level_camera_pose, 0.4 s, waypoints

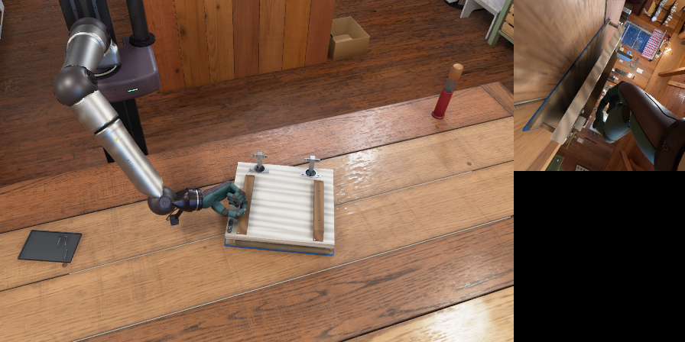R -17 1004 767, 88 30 -37, 38 5 92, 0, tips 18 41 106, 19 53 107, 7 44 68, -10 42 61, -22 41 54. Base. Camera 1087, 1 74 68, 100 -1 0
R496751442588530463538505592000t500500500i500500500m500500500r500500500l500500500 B500500500

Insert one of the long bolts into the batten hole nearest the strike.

R496752442588530463538505592000t500502499i500498499
